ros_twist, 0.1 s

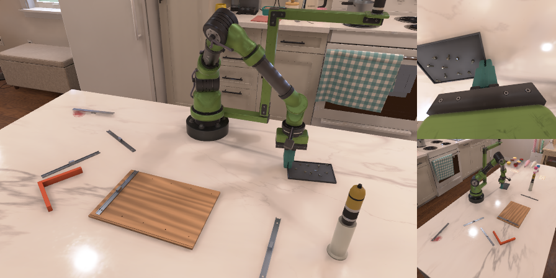R 141 332 15, 0 1 -100, 16 -99 -1, 3. Camera 988 351 632, -79 -28 -54, -33 95 -1

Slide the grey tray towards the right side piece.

twist: {linear: {x: 0.038, y: -0.067, z: 0.000}, angular: {x: 0.00, y: 0.00, z: 0.00}}
gripper: {position: 0.000}
